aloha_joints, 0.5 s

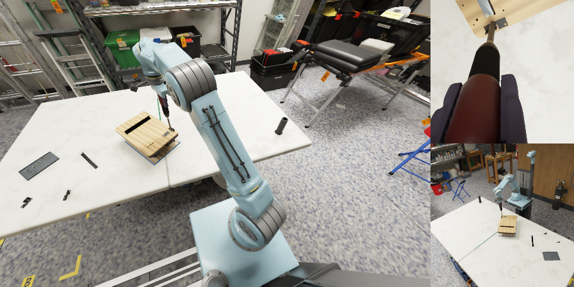R joints -22 40 -8 62 -21 96 54, 635 199 274, -4 4 -100, 93 37 -2, 34. Torso joints 452. Base. Camera 11 159 673, 59 -21 -78, -34 -94 0
[-0.390, 0.693, -0.144, 1.080, -0.368, 1.680, 0.934, 0.48, 0.452, 0.000, 0.000, 0.000]

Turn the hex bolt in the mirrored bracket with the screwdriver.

[-0.299, 0.680, 0.102, 1.103, -0.531, 1.683, -0.028, 0.33, 0.452, 0.000, 0.000, 0.000]
